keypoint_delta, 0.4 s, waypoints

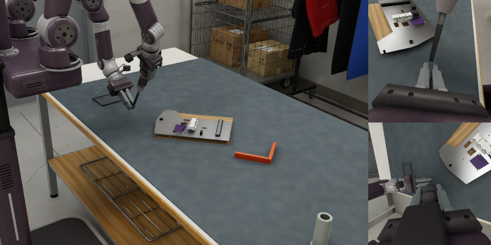R -128 608 1620, -13 85 51, 67 45 -59, 36. L -203 781 1690, 51 66 -55, -73 0 -68, 9. Base. Camera 845, 1 45 89, 100 -2 0

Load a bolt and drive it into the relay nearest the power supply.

R505487495506504495492495506 L500500500496500497503500503 B500500500
